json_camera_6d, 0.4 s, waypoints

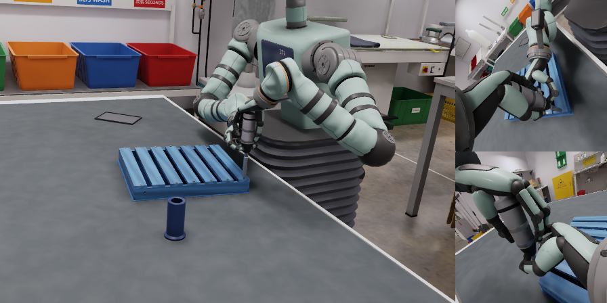R 53 -2 1305, 51 68 -53, -80 15 -59, 11, tips 14 24 90, 16 56 92, 5 38 53. L 52 -41 1298, -9 94 34, 73 29 -62, 36, tips 13 -14 104, 20 -63 105, 6 -64 106. Base. Camera 567, 9 -93 -35
{"right": {"position": [0.053, -0.002, 1.305], "rotation": [0.320, -0.721, -0.615, -0.796, 0.147, -0.587], "gripper": 0.011, "thumb": [0.014, 0.024, 0.090], "index": [0.016, 0.056, 0.092], "middle": [0.005, 0.038, 0.053]}, "left": {"position": [0.052, -0.041, 1.298], "rotation": [0.677, -0.195, 0.710, 0.731, 0.294, -0.616], "gripper": 0.036, "thumb": [0.013, -0.014, 0.104], "index": [0.020, -0.063, 0.105], "middle": [0.006, -0.064, 0.106]}, "base": [0.000, 0.000, 0.000]}

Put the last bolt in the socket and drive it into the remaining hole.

{"right": {"position": [0.054, 0.002, 1.307], "rotation": [0.329, -0.719, -0.612, -0.790, 0.146, -0.596], "gripper": 0.000, "thumb": [0.016, 0.036, 0.084], "index": [0.017, 0.042, 0.085], "middle": [0.005, 0.038, 0.053]}, "left": {"position": [0.052, -0.035, 1.301], "rotation": [0.677, -0.197, 0.709, 0.731, 0.294, -0.616], "gripper": 0.036, "thumb": [0.013, -0.015, 0.104], "index": [0.020, -0.063, 0.105], "middle": [0.006, -0.063, 0.106]}, "base": [0.000, 0.000, 0.000]}
